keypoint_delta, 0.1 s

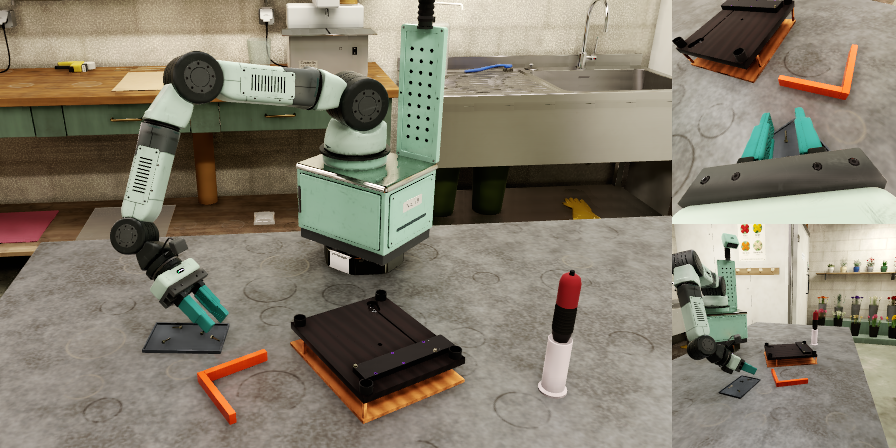R -231 658 1049, 71 59 -40, -48 -2 -88, 32. Camera 712, 0 40 92, 100 0 0

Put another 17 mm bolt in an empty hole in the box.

R491515509502494494499495496
